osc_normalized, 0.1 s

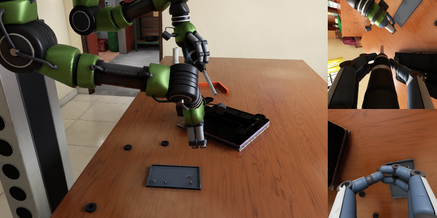R 485 -54 86, 20 9 -98, -1 -100 -9, 0, tips 0 -5 127, 12 4 129, -12 4 129. L 462 109 279, 50 -55 -67, -43 51 -74, 19, tips 0 19 145, 12 -19 145, -12 -15 145. Base. Camera 518 -727 511, -18 89 -42, 98 20 -2

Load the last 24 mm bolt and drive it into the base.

[0.024, 0.011, 0.021, 0.053, -0.115, 0.141, 1.00, 0.000, 0.000, 0.000, 0.000, 0.000, 0.000, 0.000, 0.000, 0.000, 0.000, 0.000, 0.000, 0.000, 0.000, 0.000, 0.93, 0.000, 0.000, 0.000, 0.000, 0.000, 0.000, 0.000, 0.000, 0.000, 0.000, 0.000, 0.000]
